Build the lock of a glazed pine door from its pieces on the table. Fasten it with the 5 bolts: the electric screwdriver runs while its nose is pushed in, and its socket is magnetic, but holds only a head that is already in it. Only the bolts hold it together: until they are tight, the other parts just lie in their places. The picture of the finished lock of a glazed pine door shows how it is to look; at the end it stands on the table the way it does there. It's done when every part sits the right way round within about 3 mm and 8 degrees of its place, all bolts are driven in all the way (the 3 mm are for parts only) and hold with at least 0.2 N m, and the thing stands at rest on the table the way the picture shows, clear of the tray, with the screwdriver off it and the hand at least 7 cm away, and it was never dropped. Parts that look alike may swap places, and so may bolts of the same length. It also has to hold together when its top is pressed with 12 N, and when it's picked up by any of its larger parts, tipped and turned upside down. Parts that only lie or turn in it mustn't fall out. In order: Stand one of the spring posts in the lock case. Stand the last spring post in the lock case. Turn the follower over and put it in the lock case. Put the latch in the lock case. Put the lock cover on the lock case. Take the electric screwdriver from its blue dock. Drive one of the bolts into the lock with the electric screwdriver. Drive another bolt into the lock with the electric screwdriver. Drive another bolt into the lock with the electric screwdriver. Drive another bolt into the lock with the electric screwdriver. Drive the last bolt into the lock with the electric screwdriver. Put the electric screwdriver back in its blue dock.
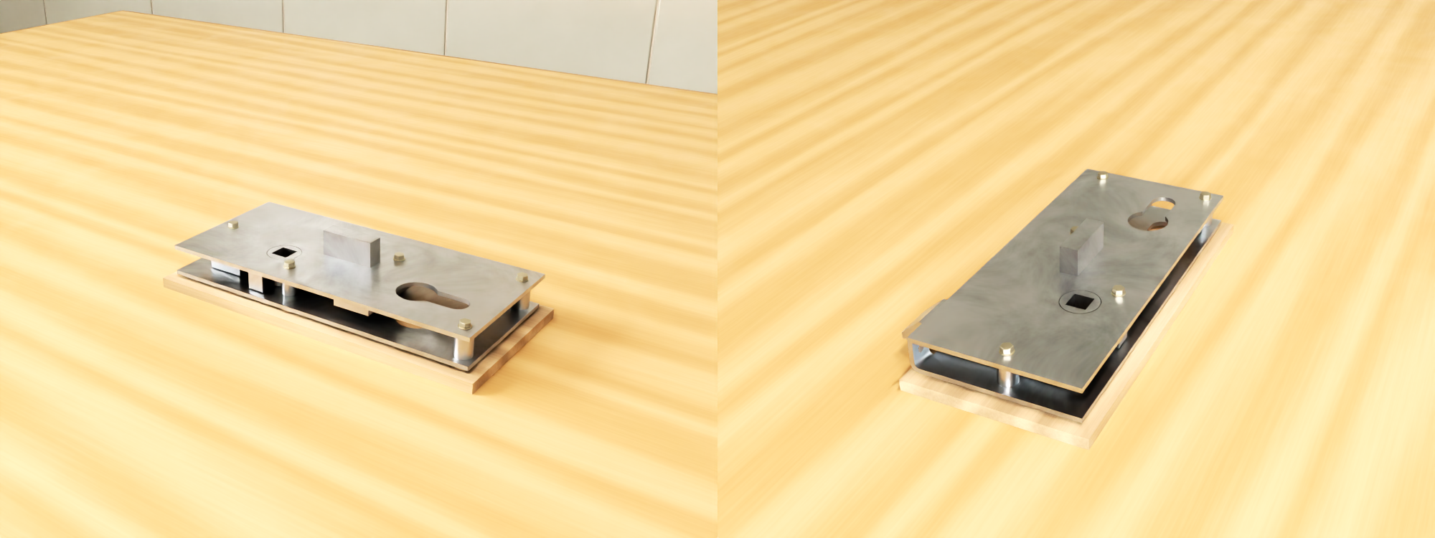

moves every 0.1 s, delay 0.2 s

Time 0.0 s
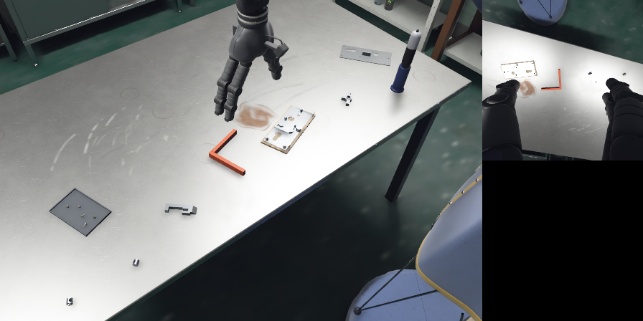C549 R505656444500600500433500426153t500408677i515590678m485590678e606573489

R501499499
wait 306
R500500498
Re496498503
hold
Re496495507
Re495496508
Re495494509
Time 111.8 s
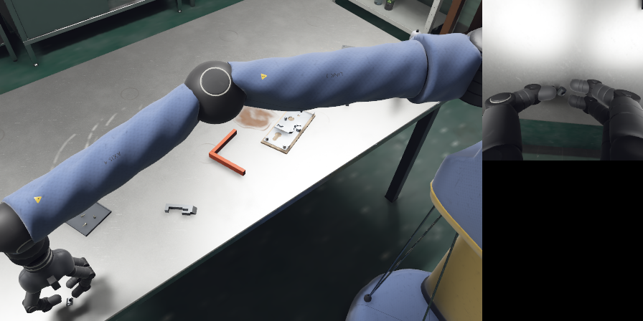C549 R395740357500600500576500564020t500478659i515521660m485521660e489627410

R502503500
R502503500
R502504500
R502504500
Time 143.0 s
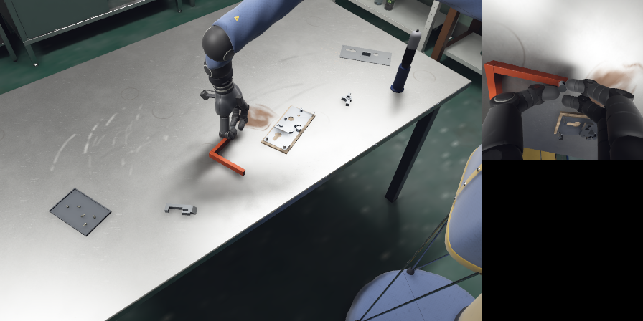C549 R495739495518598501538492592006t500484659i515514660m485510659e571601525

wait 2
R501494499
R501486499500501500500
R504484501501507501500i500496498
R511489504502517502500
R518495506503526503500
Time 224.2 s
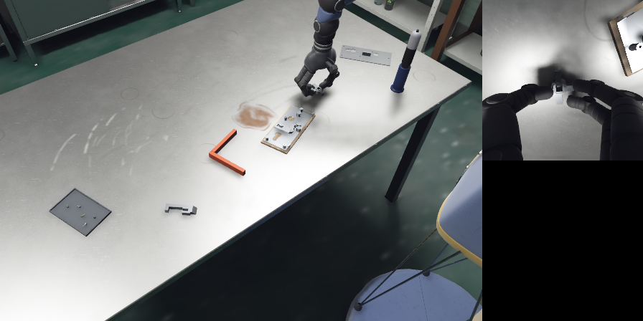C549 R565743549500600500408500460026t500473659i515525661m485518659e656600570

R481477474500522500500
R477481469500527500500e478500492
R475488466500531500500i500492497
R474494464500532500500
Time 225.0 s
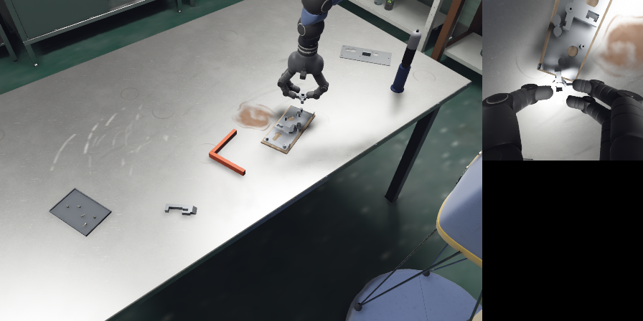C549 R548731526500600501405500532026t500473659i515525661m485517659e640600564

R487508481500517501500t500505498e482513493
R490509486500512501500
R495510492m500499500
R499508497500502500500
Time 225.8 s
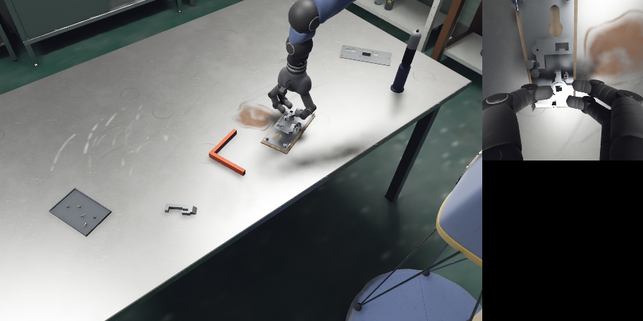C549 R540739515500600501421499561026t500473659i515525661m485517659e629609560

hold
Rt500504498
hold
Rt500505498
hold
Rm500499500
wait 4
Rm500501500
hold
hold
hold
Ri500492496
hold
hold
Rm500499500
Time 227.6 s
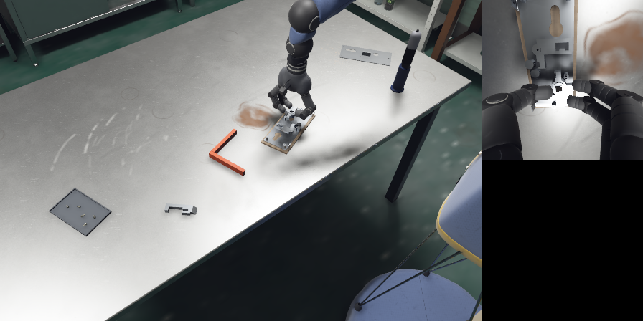C549 R540739515499600501421499561026t500473659i515524661m485518659e629609560

hold
Ri500492497
hold
R501500498499499500500
R501501498499498500500
R501502499
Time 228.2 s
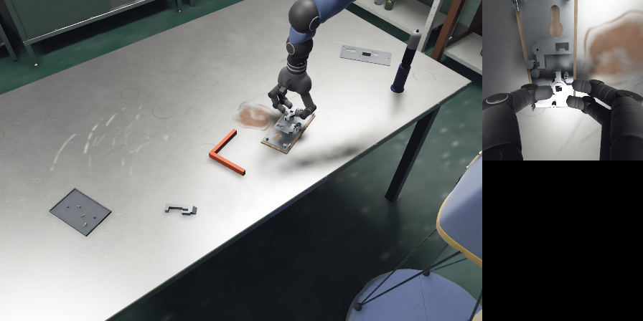C549 R540739515499600500421499561026t500473659i515524661m485517659e629609560

R500503499
R500503499m500501500
R500503499
R500504499
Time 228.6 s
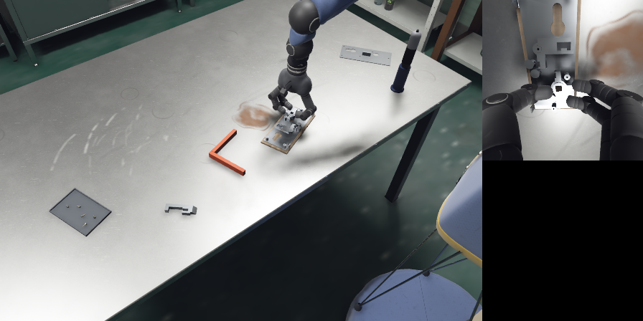C549 R541740515500600500420500560026t500473659i515524661m485517659e629610560

R501503499
R501501498
Rm500499500
hold
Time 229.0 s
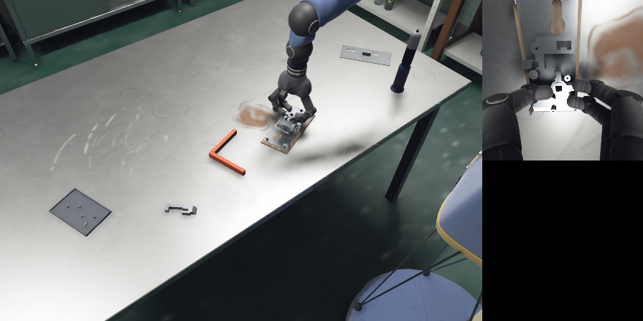C549 R541742515500600500420500560026t500473659i515524661m485518659e629611560

R500499498
hold
R499499498
R499499499
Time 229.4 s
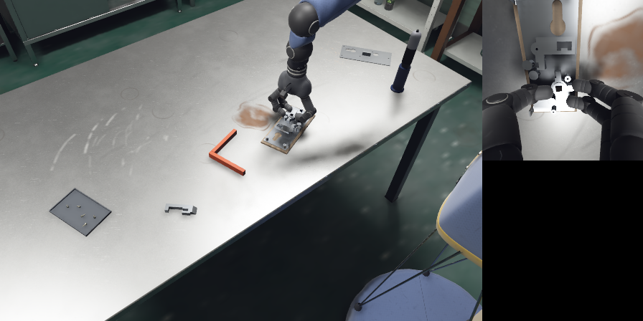C549 R541742515499600500420500560025t500473659i515524661m485517659e629611560

R500499500
hold
hold
R501499499
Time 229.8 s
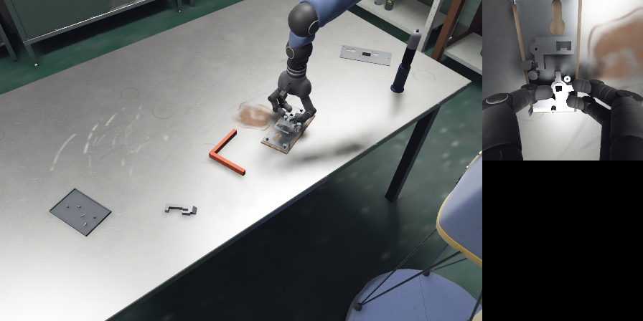C549 R541742515500600500420500560026t500473659i515524661m485517659e629611560

R501499499500501500500m500501500
hold
R500500498500502500500
hold
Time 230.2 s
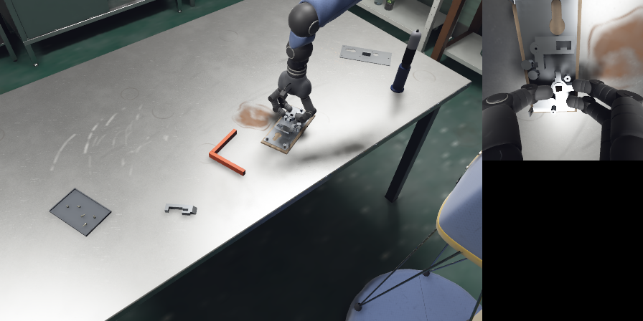C549 R541742515499600499420500561026t500473659i515524661m485517659e629612560

R500500499m500499499
hold
Ri500491496
Rt500506498
hold
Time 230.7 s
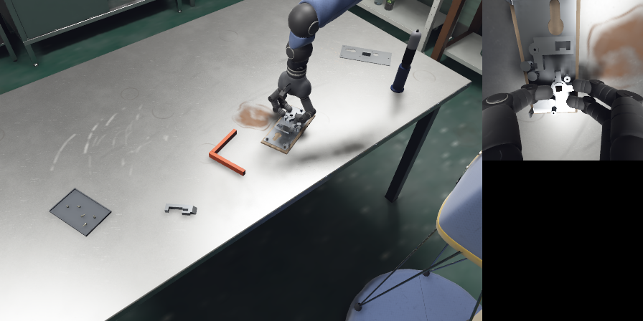C549 R541743515499600499421500562026t500473659i515524661m485518659e629612560

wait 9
Rt500505498i500492497
Rt500502499i500497499
Rt500499500i500501500m500501500
Rt500498500i500502500m500502500
Rt500496500i500504500m500504500
Rt500495500i500505500m500505500
Rt500497500i500505500m500509501
Rt500499500i500504500
Rt500501500i500501500
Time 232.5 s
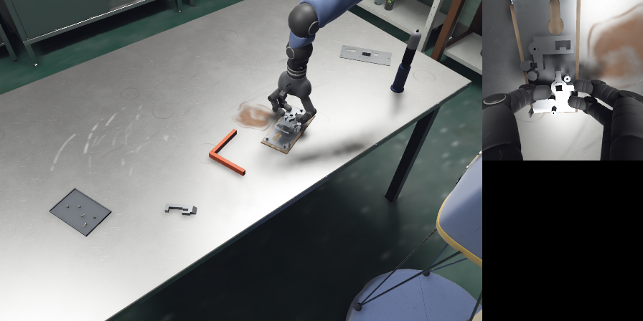C549 R541743515499600499421500562031t500470659i515527661m485520658e629612560

R500495499m500503501
R500490499e501493499
R501485498i500499500
R501484498
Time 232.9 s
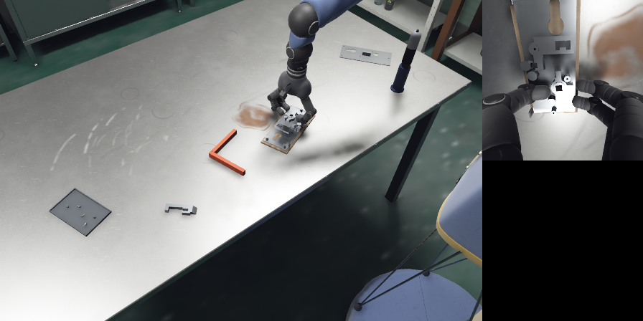C549 R541743515499600499421500562038t500469659i515531661m485527659e629612560

R500487499500501500500
Ri500499499
hold
hold
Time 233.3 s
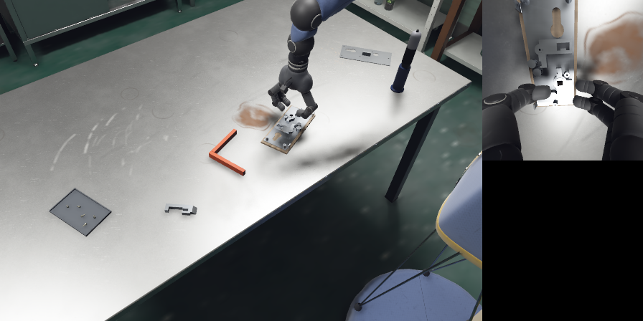C549 R541737515499600499422500562038t500469659i515530661m485529660e630608560

hold
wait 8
R500503499
R499510498501499499500
R499513498
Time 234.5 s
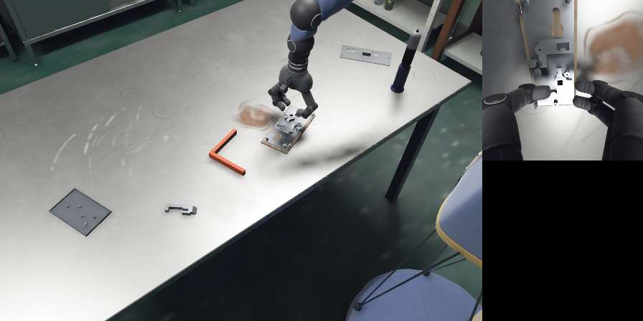C549 R541737515499600499422500562037t500469659i515529660m485529660e630608560

R499511499
R500507499
hold
hold
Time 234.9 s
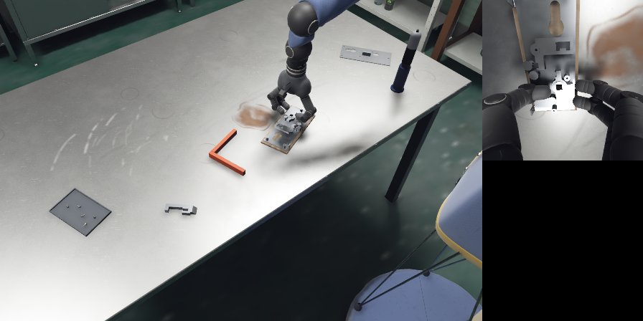C549 R541742515500600500421500562037t500469659i515529660m485529660e628611560

hold
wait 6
Rt500505499i500495500m500495500
hold
Rt500504500
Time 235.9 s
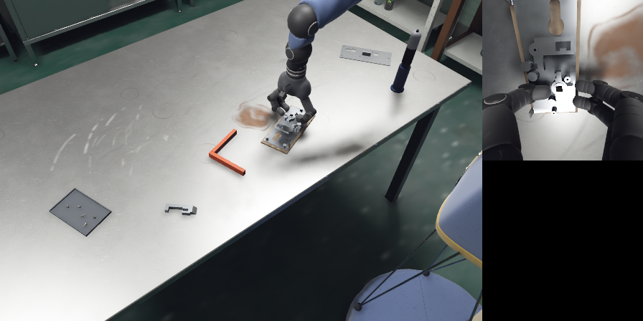C549 R541743515500600500421500562037t500469659i515529660m485529660e628612560

Rt500498500i500500501m500499500
Rt500502498i500497498m500498499
Rt500507496i500493497m500495498
Rt500510496i500491496m500493497
hold
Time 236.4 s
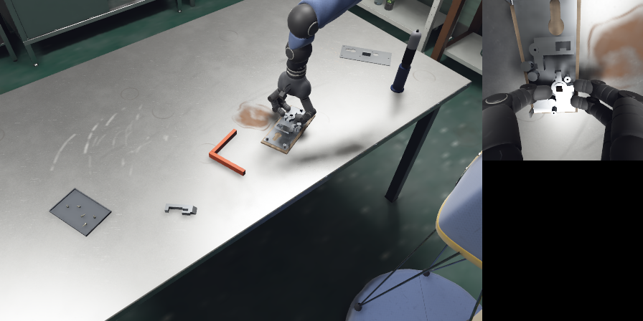C549 R541743515500600500421500562031t500472658i515526660m485524660e628612560

Rt500510496i500489496m500495498
Rt500510496
Rt500511496m500497500
Ri500488496
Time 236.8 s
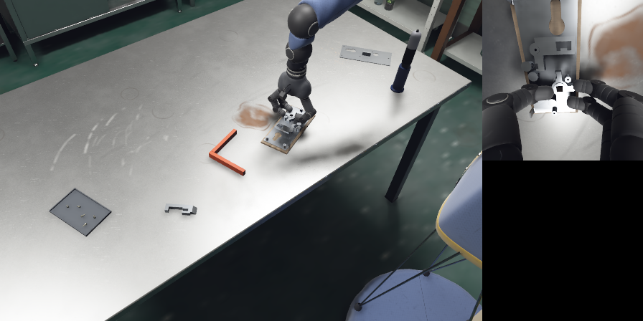C549 R541743515500600500421500562025t500474658i515525660m485517657e628612560

hold
Rt500509496i500488496
Rt500508497i500490497m500501501
Rt500507497m500502501
Rt500506497i500491497m500503501
Ri500492497
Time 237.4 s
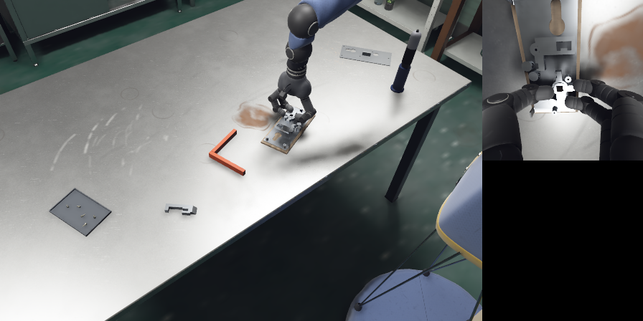C549 R541743515500600500421500562023t500475659i515526660m485514657e628612560

Rt500505498m500502501
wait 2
Rt500506498
R499500498501499500500
R499500498501497500500i500491497
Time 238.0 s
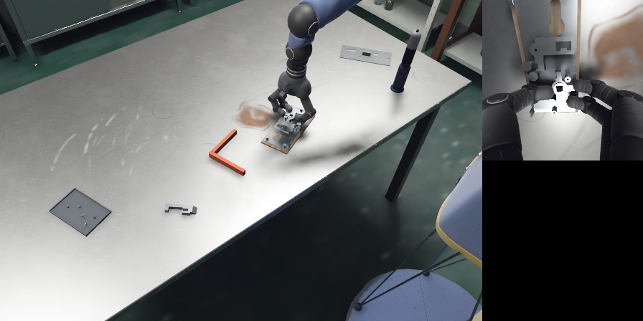C549 R541743515500600500421500562025t500474659i515526660m485518658e628612560

R499500498
Rt500507497m500499499
R499500499
hold
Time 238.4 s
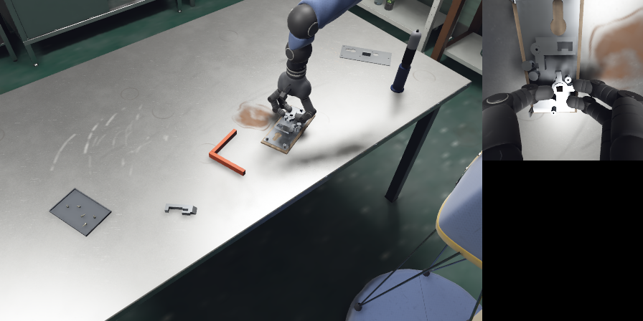C549 R541743515500600501420500559025t500474659i515525660m485518658e628612559

R500500499
R501501499
hold
R501501498500500500500i500490496
hold
R500501498
R499501498
Re497500499
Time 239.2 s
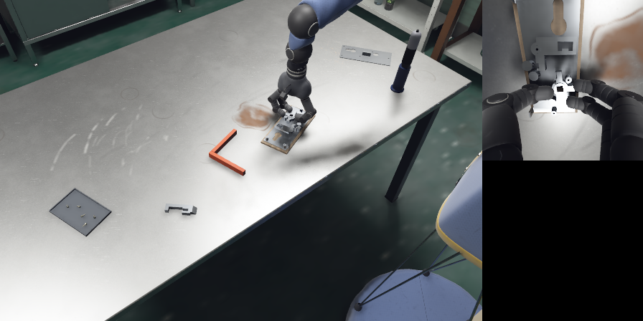C549 R541743515500600500420500559025t500475658i515526660m485517657e628612560

R499499498t500507497m500499500
R499498499500501500500
R500499499500502500500
Rt500507497
R500499498501501500500m500501500
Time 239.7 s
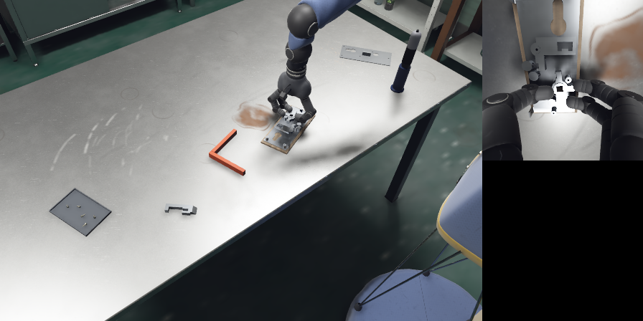C549 R541743515500600500420500560024t500474658i515525660m485516657e628611559

Ri500491497
Rt500506498
hold
hold
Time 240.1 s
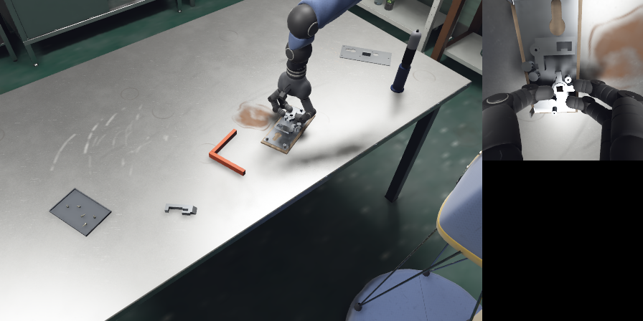C549 R541743515500600501421500561025t500474658i515526660m485517657e628611559

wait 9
Rt500504499i500494498
Rt500501500i500498500
Rt500499500i500501500m500501500
Rt500497500i500502500m500503500
R500500499t500496500i500503500m500504500
Rt500495500i500505499m500507500
Rt500497500m500508502
Rt500499500m500507502
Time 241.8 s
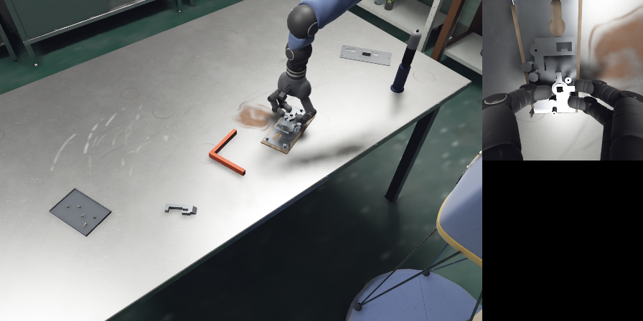C549 R541743515500600501421500561031t500471659i515528660m485520657e627611559

Ri500499500m500505502
Ri500497500
R500497499
R500492499
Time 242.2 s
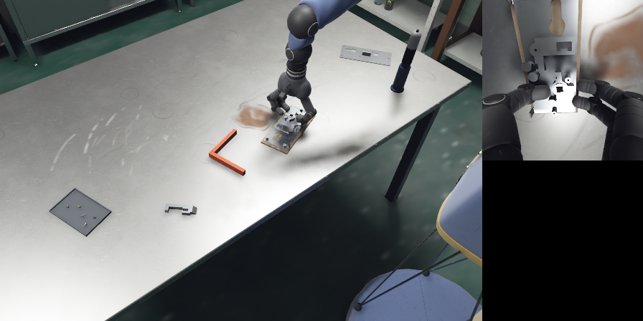C549 R541743515500600501421500561039t500469659i515532660m485528659e628611559

R500488499
R500485498
R500485499
hold
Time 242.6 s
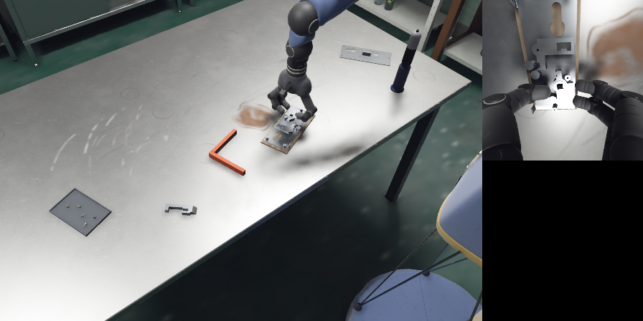C549 R541740515500600501421500561038t500469659i515529660m485529660e628610559

R500497499
hold
hold
R500498499
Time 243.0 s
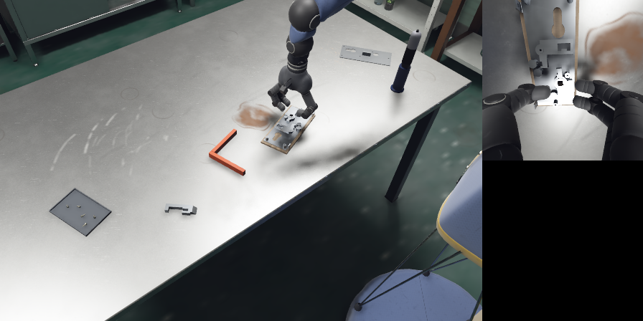C549 R541737515500600501421500561038t500469659i515529660m485529660e629608560

hold
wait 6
R500500499
R499505499
R499510500e498507500
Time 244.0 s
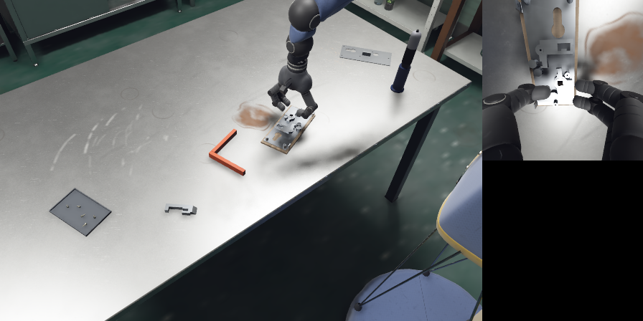C549 R541737515500600501421500561038t500469659i515529660m485529660e629608560

R499512500
R499510499
R500506498500500501500
hold
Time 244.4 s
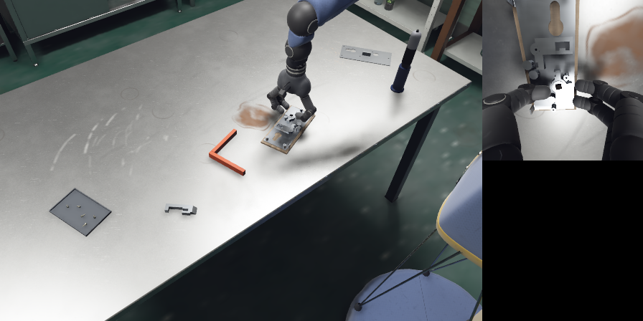C549 R540741515501600501421500561038t500469659i515529660m485529660e628610559

hold
hold
hold
hold
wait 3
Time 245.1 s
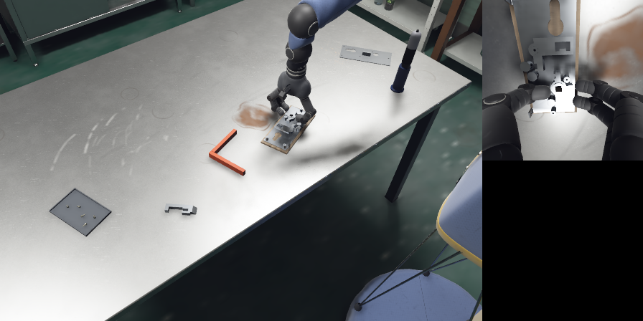C549 R540743515500600500421499561038t500469659i515529660m485529660e628611560

hold
Rt500505500i500495500m500495500
hold
Rt500505500i500495500m500495500
Rt500499500i500500501m500499500
Rt500502498i500498499m500499499
Rt500506496i500494497m500496498
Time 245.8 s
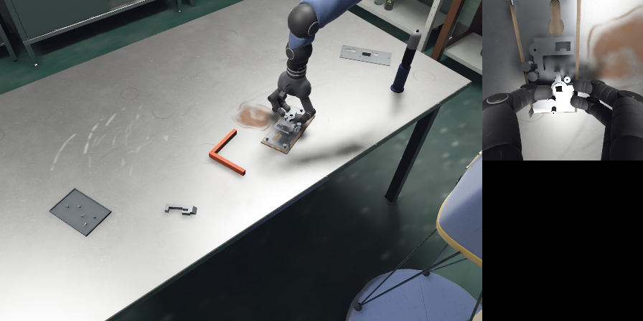C549 R540743515500600500421499561030t500472659i515525660m485524660e628611560

Rt500510495i500491496m500493497
hold
R499498499t500511496i500490496m500495498
Ri500489496m500496499
